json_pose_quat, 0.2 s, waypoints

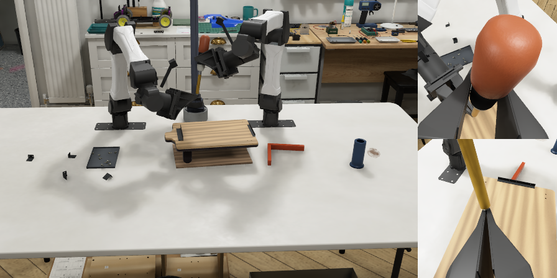R 292 -11 215, -32 87 -38, 89 41 20, 2. L 244 9 333, -24 -87 -43, -85 40 -35, 30. Camera 1876 -40 835, -90 5 -44, 5 100 0
{"right": {"position": [0.292, -0.011, 0.215], "rotation": [0.417, -0.399, -0.730, -0.366], "gripper": 0.002}, "left": {"position": [0.244, 0.009, 0.333], "rotation": [0.351, 0.373, -0.760, 0.400], "gripper": 0.030}}

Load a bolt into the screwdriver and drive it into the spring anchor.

{"right": {"gripper": 0.000}, "left": {"position": [0.245, 0.009, 0.332], "rotation": [0.352, 0.374, -0.760, 0.399], "gripper": 0.019}}
